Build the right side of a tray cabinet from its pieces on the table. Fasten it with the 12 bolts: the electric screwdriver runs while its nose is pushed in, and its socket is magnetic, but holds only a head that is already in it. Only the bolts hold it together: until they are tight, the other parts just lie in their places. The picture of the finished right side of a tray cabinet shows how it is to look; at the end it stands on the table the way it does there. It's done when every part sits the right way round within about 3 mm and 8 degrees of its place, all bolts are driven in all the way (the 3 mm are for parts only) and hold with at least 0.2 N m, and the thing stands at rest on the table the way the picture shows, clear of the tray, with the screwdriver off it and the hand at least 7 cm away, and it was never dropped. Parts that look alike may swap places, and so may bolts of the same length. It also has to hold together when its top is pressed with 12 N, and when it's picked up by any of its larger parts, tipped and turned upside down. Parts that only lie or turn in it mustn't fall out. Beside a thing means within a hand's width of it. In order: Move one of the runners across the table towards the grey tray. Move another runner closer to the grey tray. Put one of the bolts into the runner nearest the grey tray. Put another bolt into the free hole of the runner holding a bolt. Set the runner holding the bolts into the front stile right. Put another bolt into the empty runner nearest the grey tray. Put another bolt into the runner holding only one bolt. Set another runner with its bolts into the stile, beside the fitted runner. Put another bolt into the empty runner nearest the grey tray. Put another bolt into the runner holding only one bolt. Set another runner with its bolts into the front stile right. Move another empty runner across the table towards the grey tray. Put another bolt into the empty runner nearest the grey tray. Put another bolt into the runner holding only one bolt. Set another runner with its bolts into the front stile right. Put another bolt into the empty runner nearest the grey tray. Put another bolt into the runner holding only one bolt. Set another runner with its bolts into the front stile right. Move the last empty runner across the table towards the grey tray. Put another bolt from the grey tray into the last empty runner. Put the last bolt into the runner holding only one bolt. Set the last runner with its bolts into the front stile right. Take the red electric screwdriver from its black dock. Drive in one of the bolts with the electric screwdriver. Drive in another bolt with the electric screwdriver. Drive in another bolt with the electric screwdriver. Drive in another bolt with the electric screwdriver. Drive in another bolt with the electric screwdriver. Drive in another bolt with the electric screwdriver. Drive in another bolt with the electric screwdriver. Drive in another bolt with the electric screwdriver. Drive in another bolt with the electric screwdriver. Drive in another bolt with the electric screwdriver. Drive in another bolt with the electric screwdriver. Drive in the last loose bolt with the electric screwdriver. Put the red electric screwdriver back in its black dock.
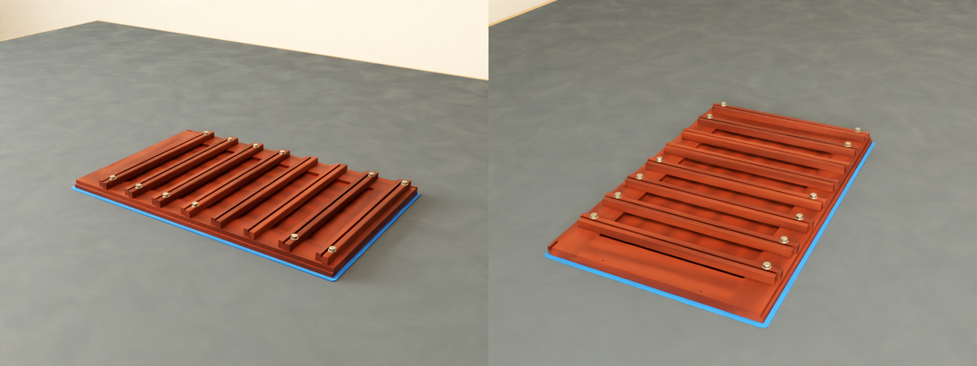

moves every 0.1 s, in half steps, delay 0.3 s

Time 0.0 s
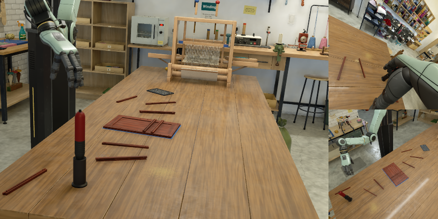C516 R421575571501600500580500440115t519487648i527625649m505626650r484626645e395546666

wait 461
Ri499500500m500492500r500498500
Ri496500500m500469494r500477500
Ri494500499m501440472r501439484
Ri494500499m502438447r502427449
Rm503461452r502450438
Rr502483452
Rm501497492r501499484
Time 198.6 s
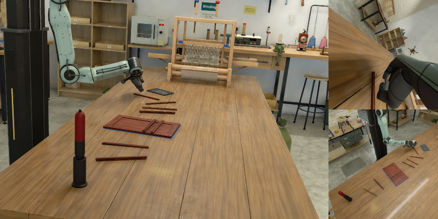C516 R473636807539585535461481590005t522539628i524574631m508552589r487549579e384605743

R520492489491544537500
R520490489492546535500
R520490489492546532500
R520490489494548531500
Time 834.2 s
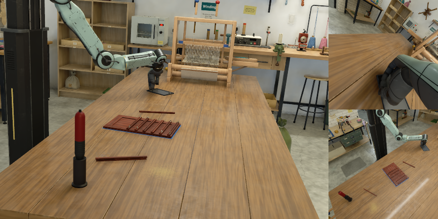C516 R489642836499600498485502599000t522548628i526563630m508553580r487550571e423588768

hold
hold
hold
hold
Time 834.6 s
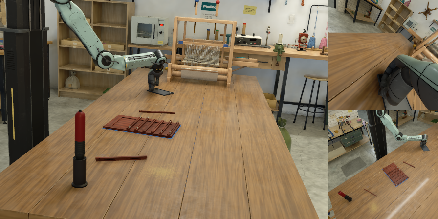C516 R489644836499600498485502599000t522548628i526563630m508553580r487550571e423588768

R501500499
R506500500
R510500502
R511500503
R513500502
R513500502
R513498502
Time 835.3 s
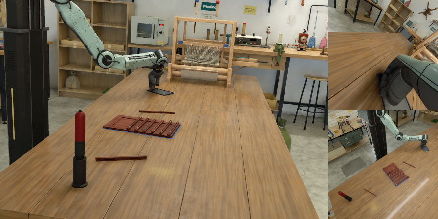C516 R491644836499600498484502599000t522548628i526563630m508553580r487550571e425587768

R513500502
R513500502
R513500502
R513498502
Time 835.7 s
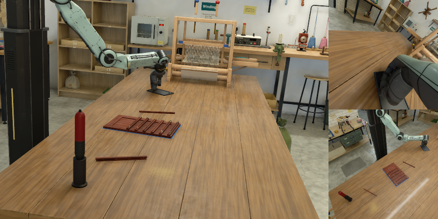C516 R493644837499600498485502599000t522548628i526563630m508553580r487550571e427585769

R510494502
R507490502
R514488503t500502499i500499499m500500501r500500501
R524488505t500501500i499500500m500499505r500499505
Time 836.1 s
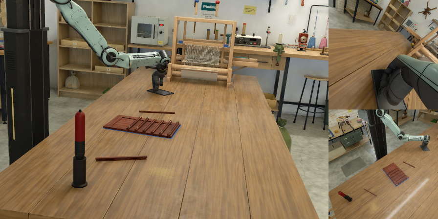C516 R496644837499600498484502599000t522548628i526563630m508553580r487550571e429583770

R530490505t500496500i499505500m500499509r500499507
R530494505t500494500i499507500r500499507
R520496503t500495500m500499504
Rm500500502
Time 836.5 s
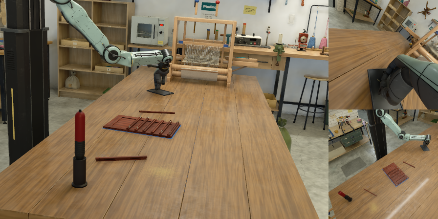C516 R500642838499600498485502599000t522548628i525564631m508552583r487549574e434578772

hold
hold
hold
hold
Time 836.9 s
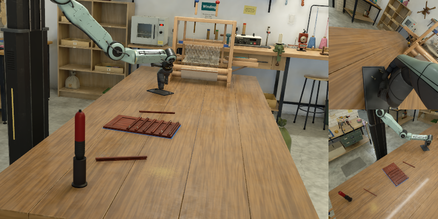C516 R503641839499600498484502599000t522543628i524570631m508552589r487548579e437576772

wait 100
R494494500500496500500t500499500
R486486500500492500500
R482490501500492500500
R482508501500492500500
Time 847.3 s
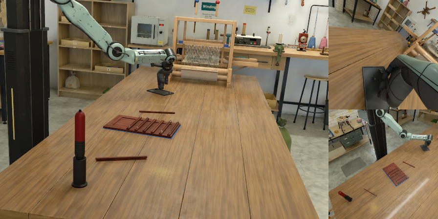C516 R503641839499600498484502599000t522543628i524571631m508552590r487548580e437576772

R486516500500492500500
R494510500
hold
hold
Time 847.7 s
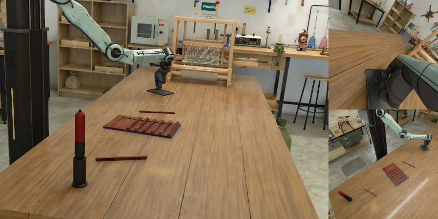C516 R499641839500600498477502597000t522542628i524571631m508552590r487548580e435578772

hold
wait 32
R493502498
R482506495
R480510494
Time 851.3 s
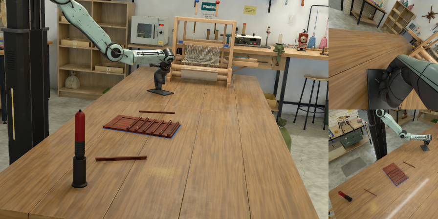C516 R499641839499600498477502597000t522542628i524571631m508552590r487548580e435577772

R486514497
R493514498
R497516500
R500512500
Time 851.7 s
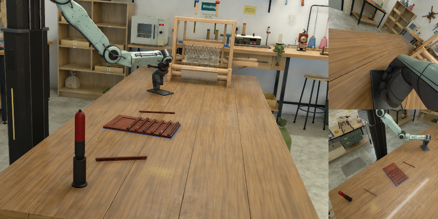C516 R496643838500600498477502597000t522542628i524571631m508552590r487548580e431581771

hold
R500504497499500499500
Ri500501501
hold
